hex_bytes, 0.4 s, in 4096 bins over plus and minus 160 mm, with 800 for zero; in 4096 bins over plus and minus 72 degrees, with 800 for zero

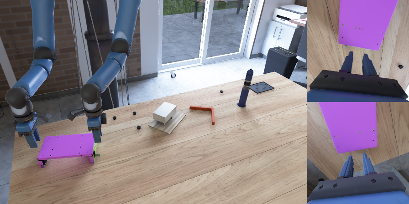R -493 695 717, 0 100 0, 12 0 -99, 30. L -235 695 749, 0 100 0, -12 0 99, 30. Base. Camera 1547, 0 56 83, 100 0 0

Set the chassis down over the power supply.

81480196E800800800AF08457FD975800800800ADA800800800
